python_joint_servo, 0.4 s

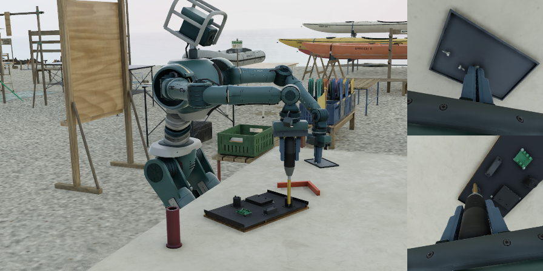R joints 91 46 -91 62 -89 91 81, 572 -374 957, -1 0 -100, -91 -42 1, 36. L joints 90 43 -125 80 -79 56 92, 500 296 776, -3 -4 -100, 86 -50 0, 2. Torso joints 383. Base. Camera 1062 -1982 1379, -44 88 -20, 90 44 -3
right.servo_j([1.592, 0.801, -1.585, 1.084, -1.559, 1.584, 1.414])
right.gripper.move(0.036)
left.servo_j([1.579, 0.752, -2.183, 1.388, -1.374, 0.974, 1.605])
left.gripper.move(0.002)
torso.move(0.383)
base.move(0.000, 0.000, 0.000)

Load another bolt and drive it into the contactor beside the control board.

right.servo_j([1.588, 0.801, -1.584, 1.096, -1.560, 1.580, 1.425])
right.gripper.move(0.000)
left.servo_j([1.579, 0.753, -2.183, 1.389, -1.374, 0.973, 1.605])
left.gripper.move(0.000)
